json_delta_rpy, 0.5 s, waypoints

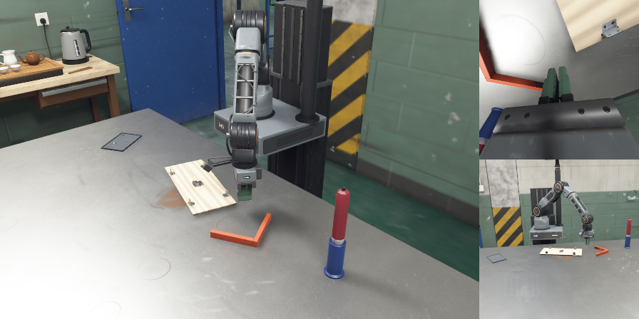R 374 376 819, 0 0 -100, -46 -89 0, 5. Base. Camera 964 1217 1477, -50 -73 -47, -82 57 -2

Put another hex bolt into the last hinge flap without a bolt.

{"arm": {"position": {"x": 6.4, "y": -93.1, "z": 3.9}, "rotation": {"roll": 0.0, "pitch": 0.5, "yaw": 6.2}, "grip": 0.06}}
